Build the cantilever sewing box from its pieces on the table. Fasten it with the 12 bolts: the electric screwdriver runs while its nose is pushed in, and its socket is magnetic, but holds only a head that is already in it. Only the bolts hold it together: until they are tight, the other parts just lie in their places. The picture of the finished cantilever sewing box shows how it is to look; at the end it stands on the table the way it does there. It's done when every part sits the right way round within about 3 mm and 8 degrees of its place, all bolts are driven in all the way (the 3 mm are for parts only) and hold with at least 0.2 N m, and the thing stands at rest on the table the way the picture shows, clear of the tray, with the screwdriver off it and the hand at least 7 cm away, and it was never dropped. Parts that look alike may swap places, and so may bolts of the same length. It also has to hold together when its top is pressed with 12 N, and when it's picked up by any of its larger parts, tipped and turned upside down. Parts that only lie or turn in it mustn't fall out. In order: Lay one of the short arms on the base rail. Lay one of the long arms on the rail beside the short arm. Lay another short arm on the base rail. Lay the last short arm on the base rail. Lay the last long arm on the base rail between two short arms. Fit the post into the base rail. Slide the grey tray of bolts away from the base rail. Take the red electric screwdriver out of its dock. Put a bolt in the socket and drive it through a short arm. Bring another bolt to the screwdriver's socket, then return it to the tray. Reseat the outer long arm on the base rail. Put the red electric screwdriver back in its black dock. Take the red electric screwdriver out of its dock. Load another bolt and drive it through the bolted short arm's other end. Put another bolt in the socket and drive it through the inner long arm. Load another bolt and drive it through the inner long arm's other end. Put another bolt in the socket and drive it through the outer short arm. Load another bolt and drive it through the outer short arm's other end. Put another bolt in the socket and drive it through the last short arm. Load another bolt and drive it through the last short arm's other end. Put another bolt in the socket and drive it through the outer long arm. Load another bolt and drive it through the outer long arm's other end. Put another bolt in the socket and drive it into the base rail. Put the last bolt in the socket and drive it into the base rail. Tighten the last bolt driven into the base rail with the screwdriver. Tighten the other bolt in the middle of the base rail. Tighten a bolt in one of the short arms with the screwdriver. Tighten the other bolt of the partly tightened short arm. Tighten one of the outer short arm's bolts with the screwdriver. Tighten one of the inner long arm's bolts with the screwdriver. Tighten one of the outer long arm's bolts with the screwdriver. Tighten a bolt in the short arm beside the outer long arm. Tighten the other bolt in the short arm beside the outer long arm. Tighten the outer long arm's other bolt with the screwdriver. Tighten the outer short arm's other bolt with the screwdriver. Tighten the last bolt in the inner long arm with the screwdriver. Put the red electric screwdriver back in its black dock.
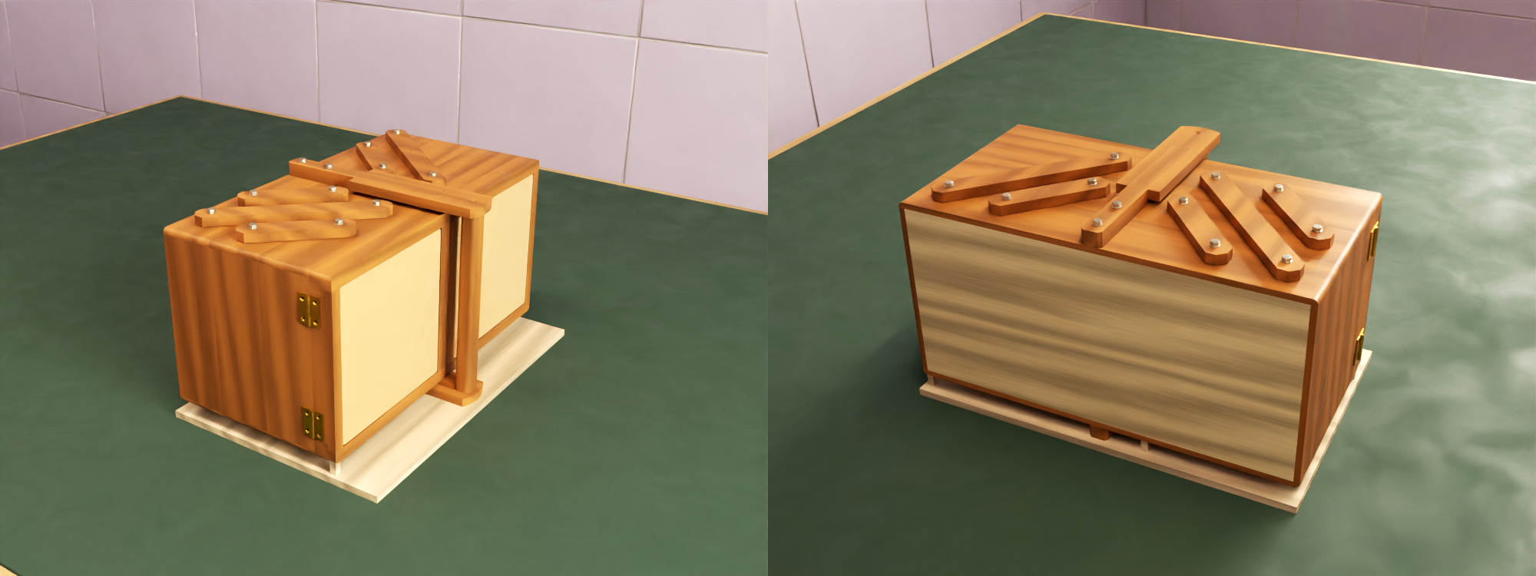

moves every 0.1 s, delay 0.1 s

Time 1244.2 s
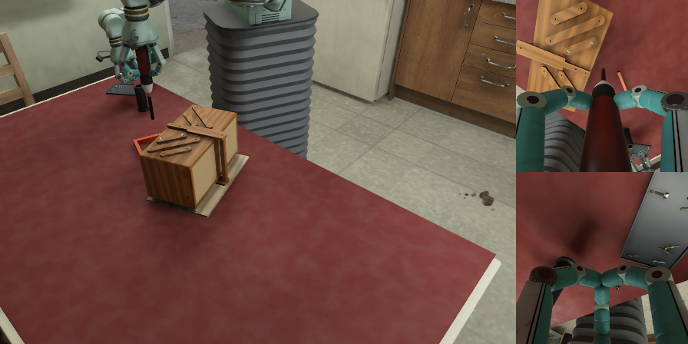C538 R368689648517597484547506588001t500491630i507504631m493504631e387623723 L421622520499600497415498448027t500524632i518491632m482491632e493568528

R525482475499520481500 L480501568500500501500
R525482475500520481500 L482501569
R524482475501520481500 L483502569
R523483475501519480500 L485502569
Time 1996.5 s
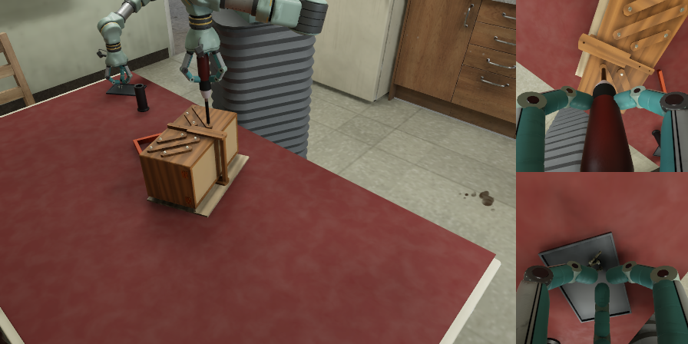C538 R349705677500600500583500556012t500486633i512507633m488507633e386618730 L461629522500600498414499449025t500522631i518491631m483491631e530585524

R501509501t500506497i493496495m507496495
Rt500500501i501501501m499501501
R501501501m496502503
Rt500500502i501501503m499501503
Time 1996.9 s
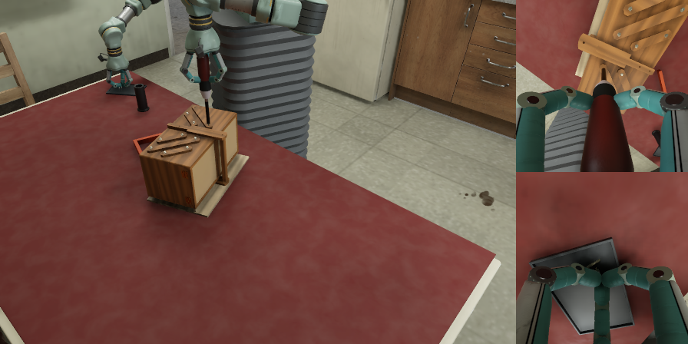C538 R349708677499600500584500555003t500490630i508505630m492505630e387620729 L461629522500600498414499449025t500523631i518491631m483491631e530585524

Rt500499501i499499500m501499500
Rt500502499i495497497m505497497 L500502501
Rt500503498i493496495m507496495
R501500501t500502499i496498497m504498497
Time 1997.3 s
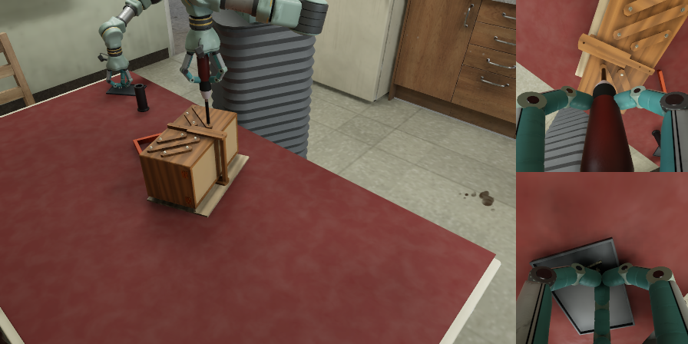C538 R349708677499600500584500555002t500491630i507504631m493504631e387621729 L461629522500600498414499449025t500523631i518491631m483491631e530585524

R501499499t500503499i495497497m505497497
R502499496
R503499492 L501501500
R505499488t500502499i496498497m504498497
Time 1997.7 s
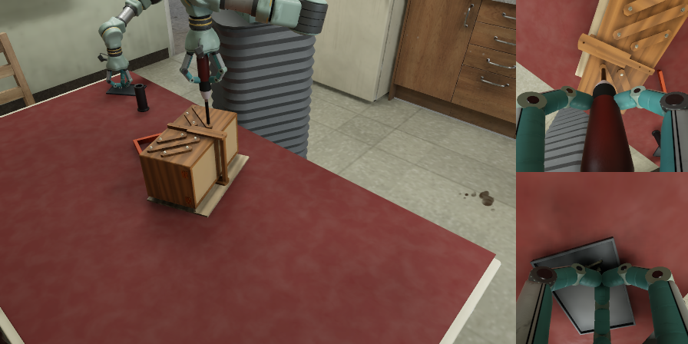C538 R349708676499600500584500555001t500491631i507504631m493504631e387621728 L461629522500600498414499448025t500523631i518491631m483491631e530585524

R505499488t500501500i498499499m501499499
R505499489t500499500i501500500m499500500
R503496493t500498500i502501500m498501500 L501501501
R502492496t500497500
